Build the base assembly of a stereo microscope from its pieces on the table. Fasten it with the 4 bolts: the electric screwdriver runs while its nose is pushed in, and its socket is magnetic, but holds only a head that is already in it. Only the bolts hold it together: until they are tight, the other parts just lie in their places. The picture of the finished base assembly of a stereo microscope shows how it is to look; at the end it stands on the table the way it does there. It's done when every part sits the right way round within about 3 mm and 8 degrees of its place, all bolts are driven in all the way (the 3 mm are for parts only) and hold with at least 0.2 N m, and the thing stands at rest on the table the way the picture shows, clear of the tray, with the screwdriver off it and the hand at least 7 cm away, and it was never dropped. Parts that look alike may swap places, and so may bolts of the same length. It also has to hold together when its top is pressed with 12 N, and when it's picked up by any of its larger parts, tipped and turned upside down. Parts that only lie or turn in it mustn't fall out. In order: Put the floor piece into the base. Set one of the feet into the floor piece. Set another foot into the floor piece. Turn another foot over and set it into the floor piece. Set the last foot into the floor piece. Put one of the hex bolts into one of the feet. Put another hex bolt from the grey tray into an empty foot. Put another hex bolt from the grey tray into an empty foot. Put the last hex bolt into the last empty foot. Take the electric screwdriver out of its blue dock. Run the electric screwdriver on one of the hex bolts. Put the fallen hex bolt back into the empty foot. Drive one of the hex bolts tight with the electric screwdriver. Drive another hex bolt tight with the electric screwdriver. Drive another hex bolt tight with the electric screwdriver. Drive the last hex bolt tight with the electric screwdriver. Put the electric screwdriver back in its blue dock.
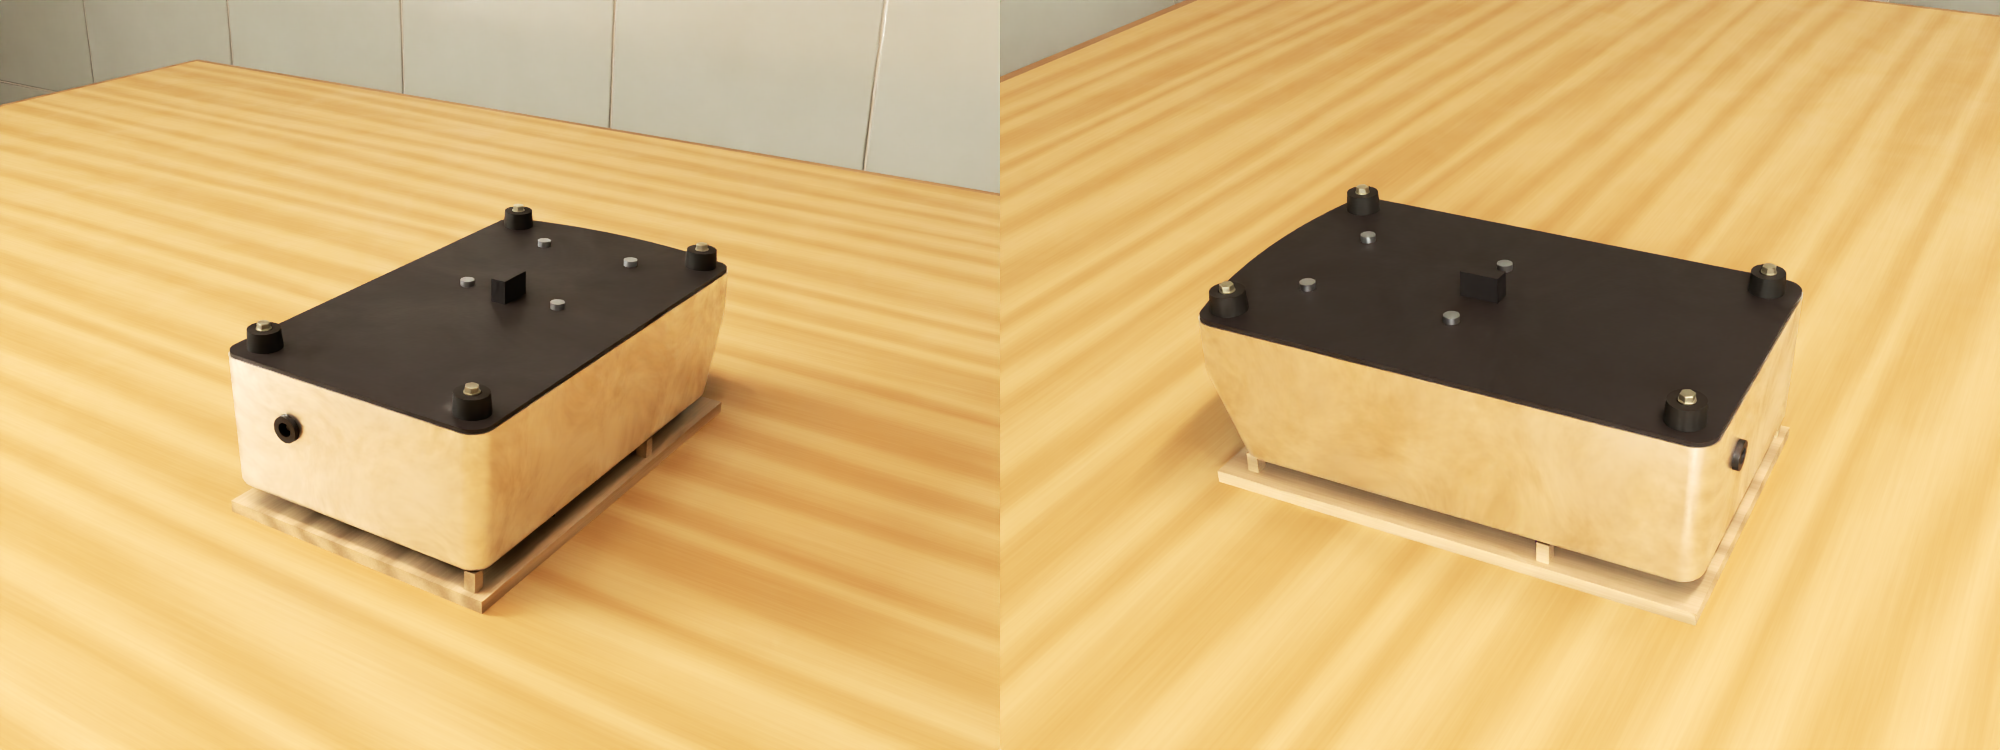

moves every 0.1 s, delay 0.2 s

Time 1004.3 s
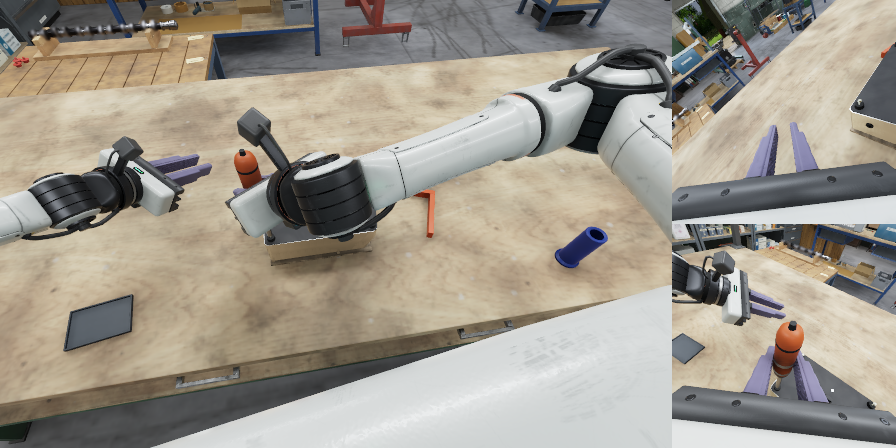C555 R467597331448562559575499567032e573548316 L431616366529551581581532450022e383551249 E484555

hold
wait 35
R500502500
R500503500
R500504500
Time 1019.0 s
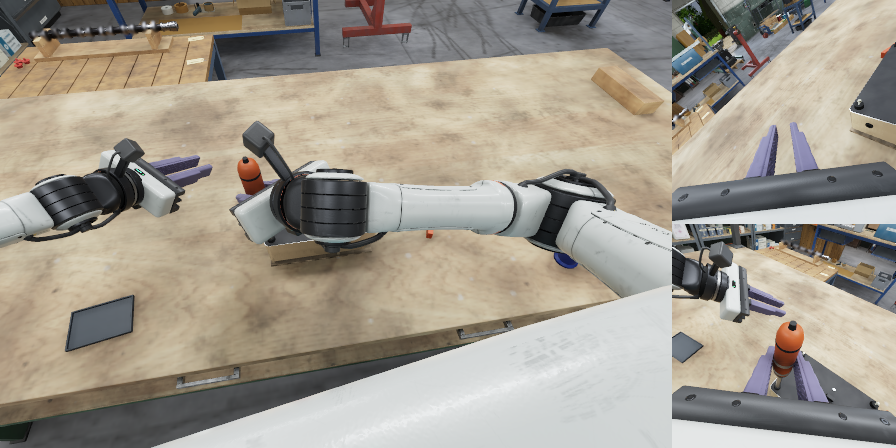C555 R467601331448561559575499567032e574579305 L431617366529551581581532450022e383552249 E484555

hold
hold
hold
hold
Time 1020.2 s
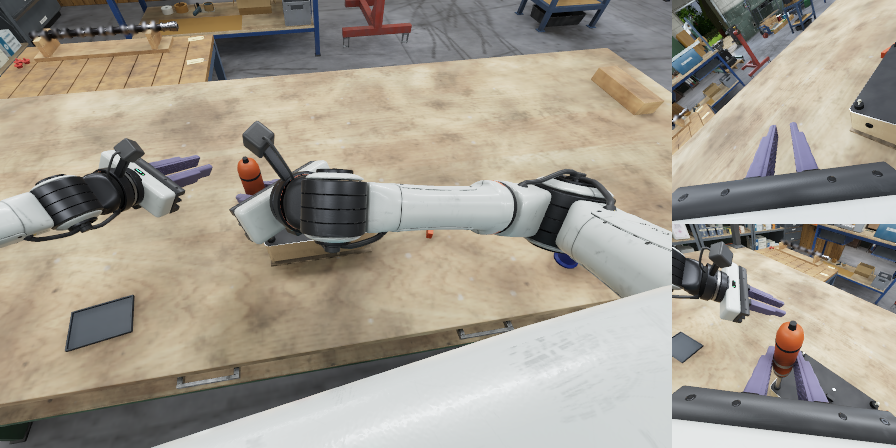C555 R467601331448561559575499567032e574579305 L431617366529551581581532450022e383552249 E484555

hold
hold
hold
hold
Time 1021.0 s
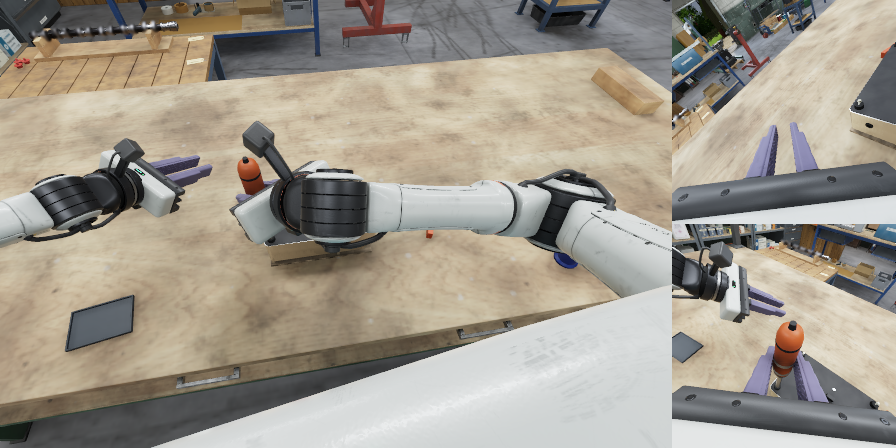C555 R467601331448561559575499567032e574579305 L431617366529551581581532450022e383552249 E484555

hold
hold
hold
hold
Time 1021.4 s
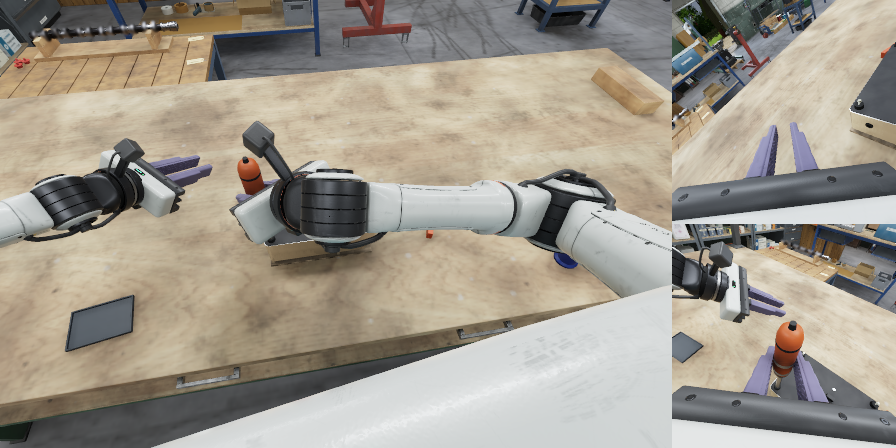C555 R467601331448561559575499567032e574579305 L431617366529551581581532450022e383552249 E484555

hold
hold
hold
hold
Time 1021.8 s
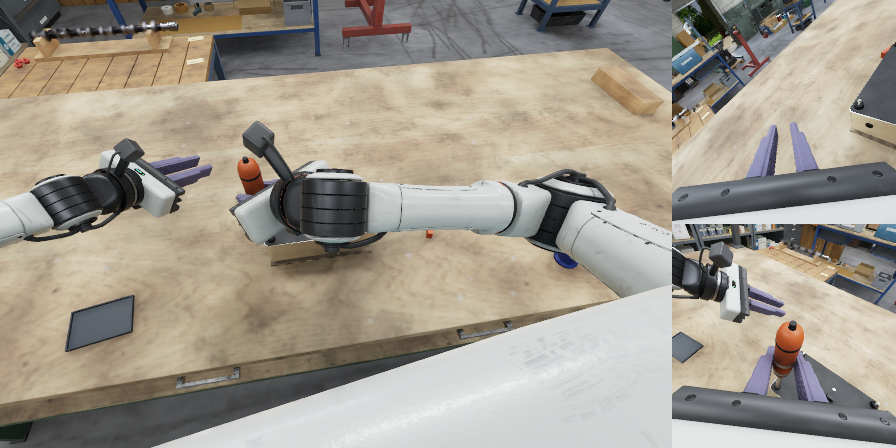C555 R467601331448561559575499567032e574579305 L431617366529551581581532450022e383552249 E484555

hold
hold
hold
hold
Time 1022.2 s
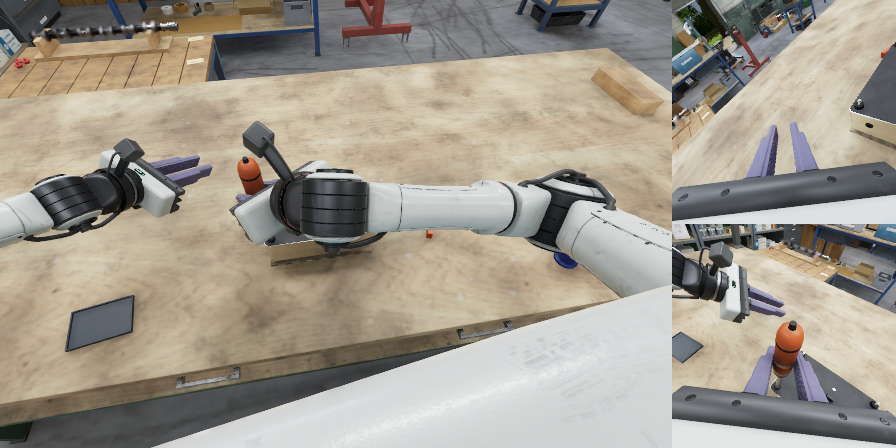C555 R467601331448561559575499567032e574579305 L431617366529551581581532450022e383552249 E484555

hold
hold
hold
hold
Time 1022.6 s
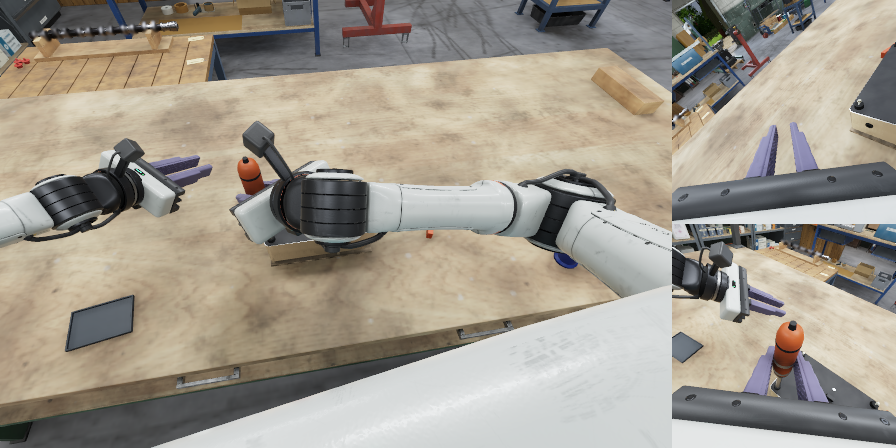C555 R467601331448561559575499567032e574579305 L431617366529551581581532450022e383552249 E484555

hold
hold
hold
hold
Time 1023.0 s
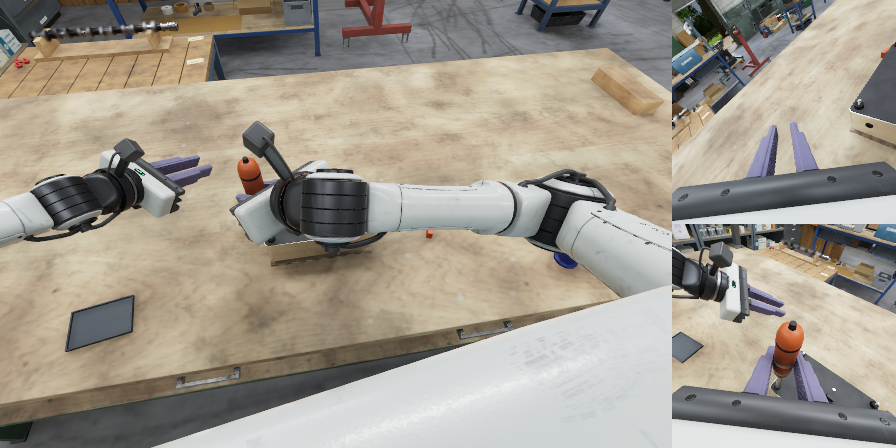C555 R467601331448561559575499567032e574579305 L431617366529551581581532450022e383552249 E484555

hold
hold
hold
hold
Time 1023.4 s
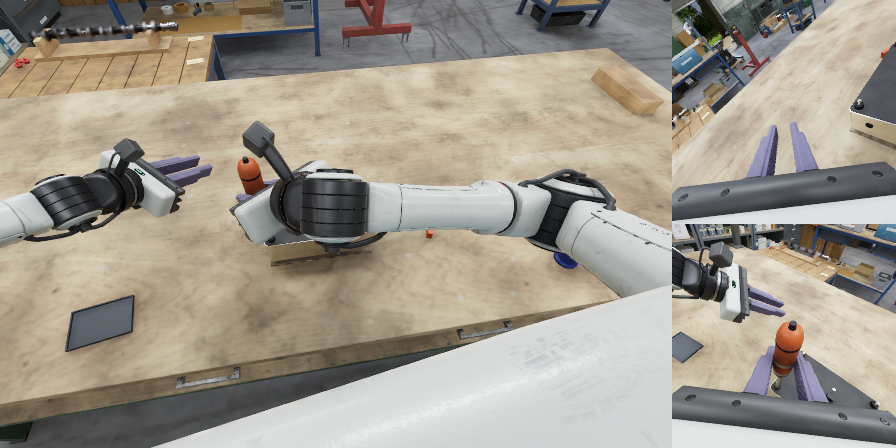C555 R467601331448561559575499567032e574579305 L431617366529551581581532450022e383552249 E484555

hold
hold
hold
hold
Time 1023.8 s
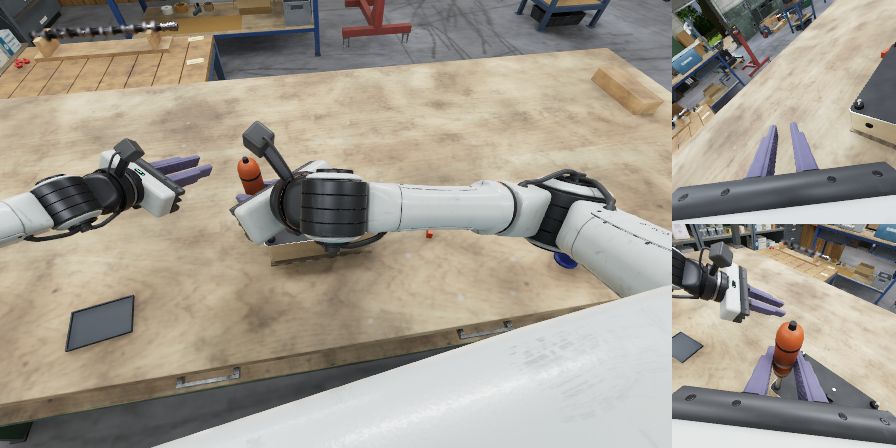C555 R467601331448561559575499567032e574579305 L431617366529551581581532450022e383552249 E484555

hold
hold
hold
hold
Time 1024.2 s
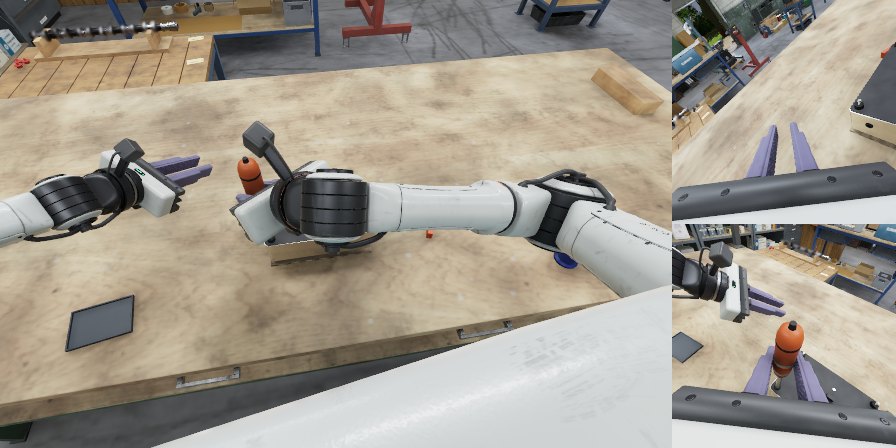C555 R467601331448561559575499567032e574579305 L431617366529551581581532450022e383552249 E484555

hold
hold
hold
hold
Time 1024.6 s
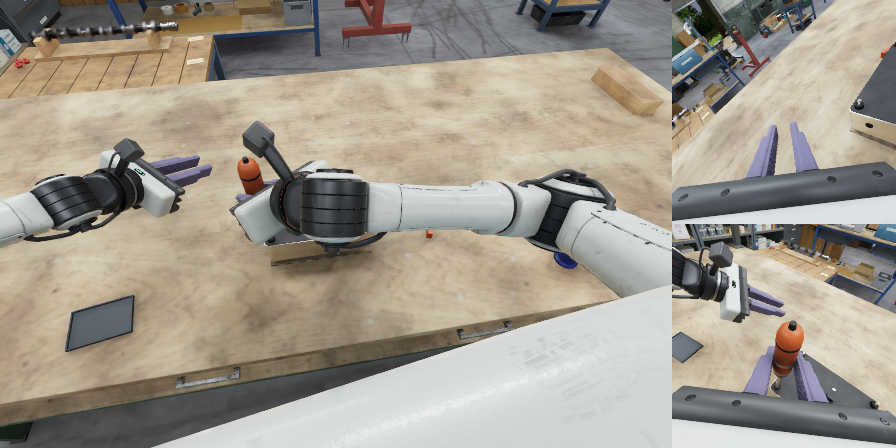C555 R467601331448561559575499567032e574579305 L431617366529551581581532450022e383552249 E484555

hold
hold
hold
hold
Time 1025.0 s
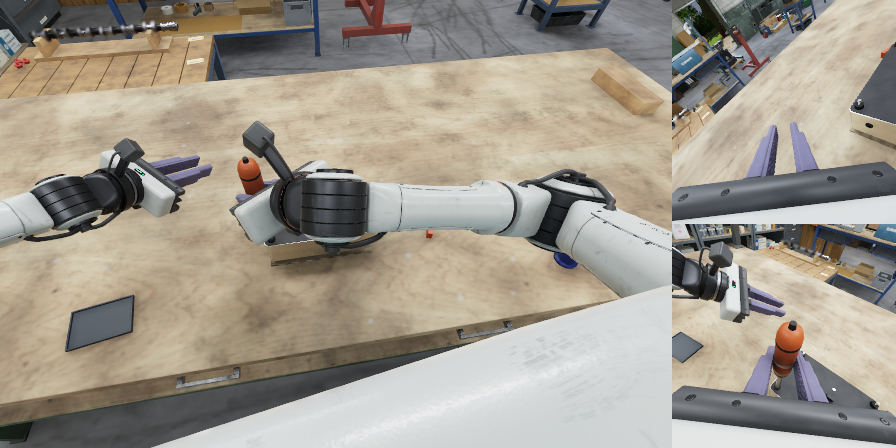C555 R467601331448561559575499567032e574579305 L431617366529551581581532450022e383552249 E484555

hold
hold
hold
hold
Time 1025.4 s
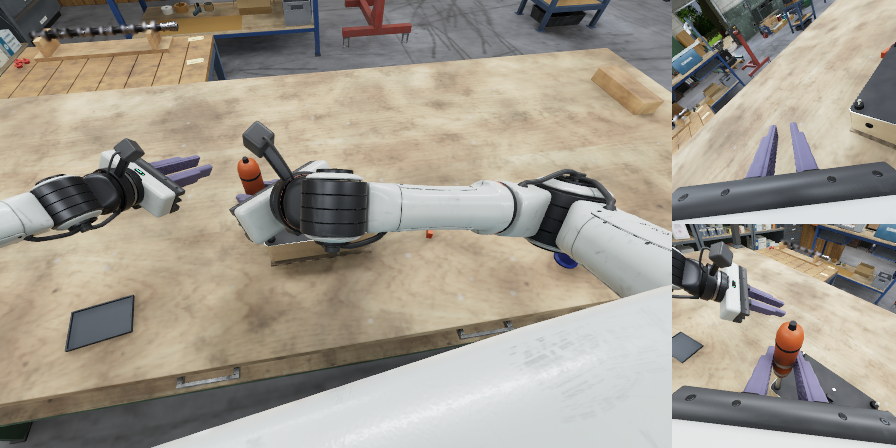C555 R467601331448561559575499567032e574579305 L431617366529551581581532450022e383552249 E484555

R500504500
R500501500
R500496500
R500492500
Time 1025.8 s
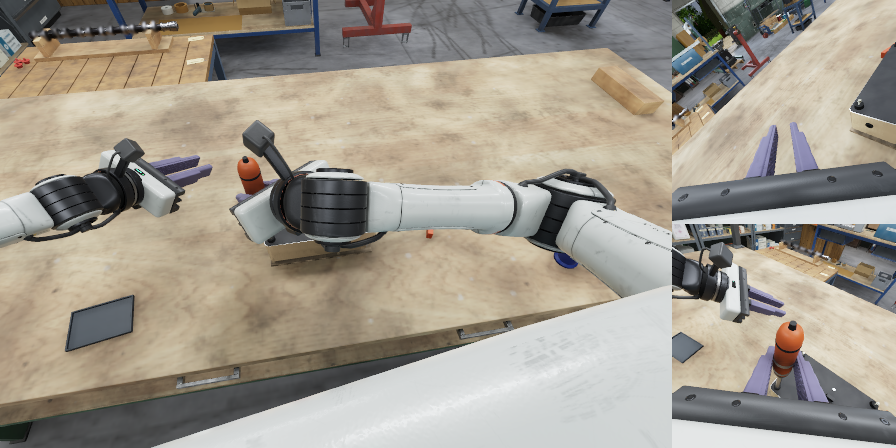C555 R467600331448561559575500567032e574579305 L431617366529551581581532450022e383552249 E484555

R500486500
R500479499
R500481503500499500500
R499484513500498500500
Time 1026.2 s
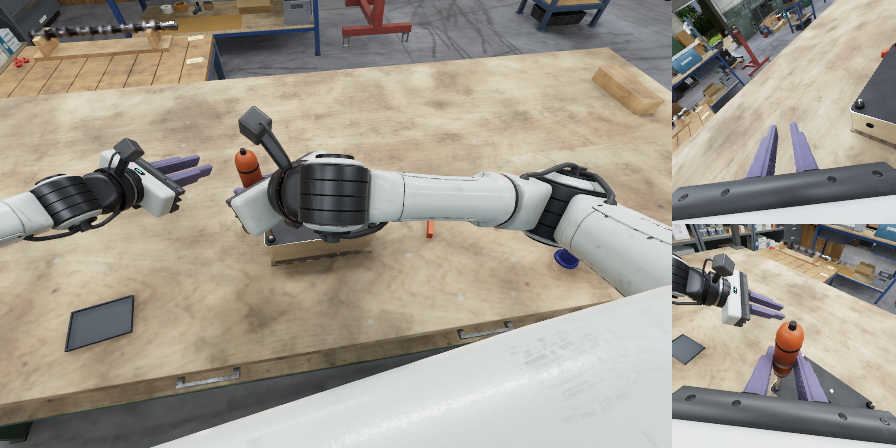C555 R467596331448562559575500567032e573578306 L431617366529551581581532450022e383552249 E484555

R498488524500497500500
R497493534500496500500
R497497541500495501500
R498497542501495501500
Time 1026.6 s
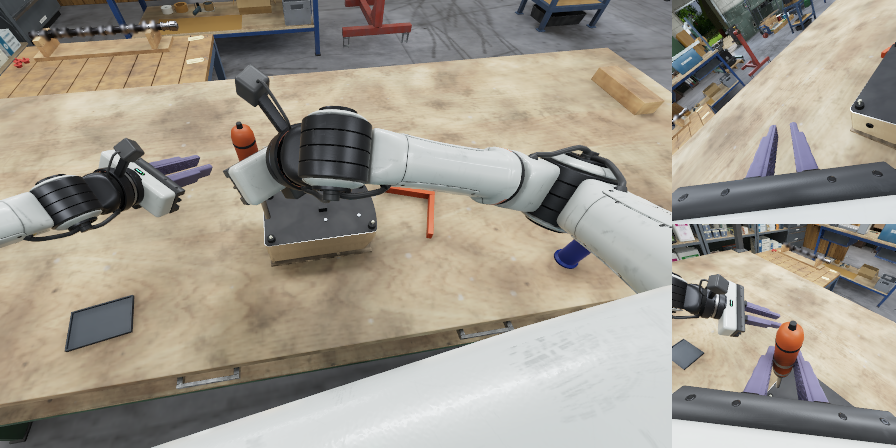C555 R466590338446563556572500569032e573573308 L431617366529551581581532450022e383552249 E484555

R498499537501495501500
R497502531501496501500
R498505522501497500500
R499507511
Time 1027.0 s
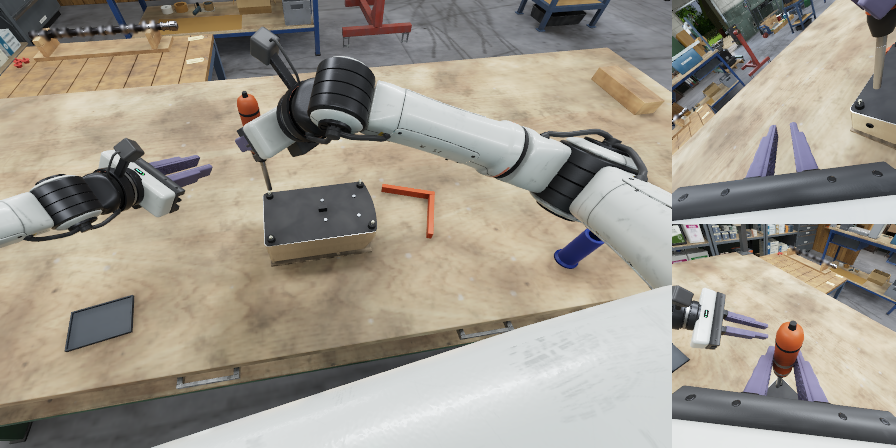C555 R465590355441562552567500575032e576569310 L431617366529551581581532450022e383552249 E484555

R500506503
R501504500
R501502500
hold
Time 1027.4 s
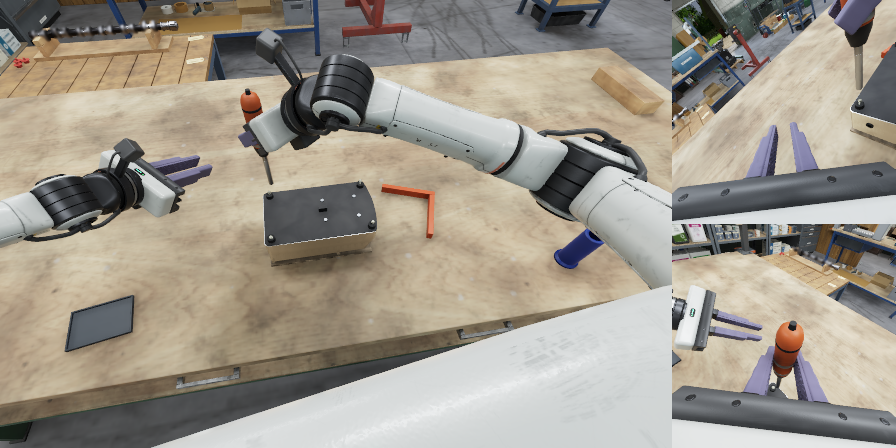C555 R464593360440562551565500576032e576569310 L431617366529551581581532450022e383552249 E484555

R500500500
hold
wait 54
R498500498
R495503496499500500500
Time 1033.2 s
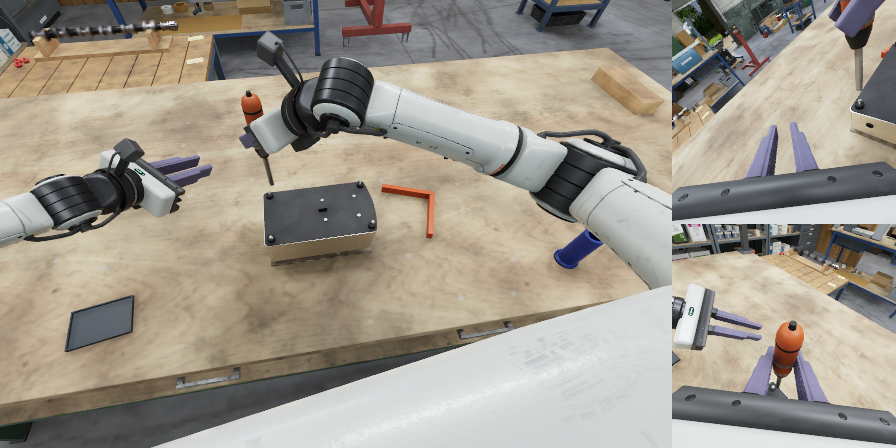C555 R464593360441562551565500576032e576570309 L431617366529551581581532450022e383552249 E484555

R495505495
R497504497
R498503498
R499503499
